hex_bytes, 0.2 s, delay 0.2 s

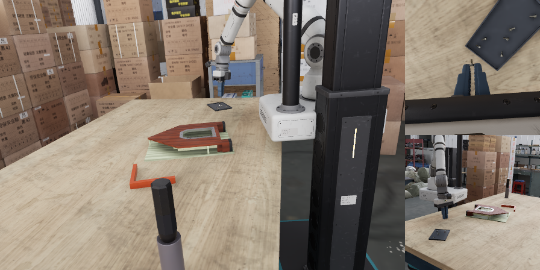R 68 337 1513, -11 99 -4, 51 9 86, 6. Base. Camera 427, -3 34 94, 100 8 0

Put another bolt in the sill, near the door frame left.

7165F28528FA6DF92EF79800800800
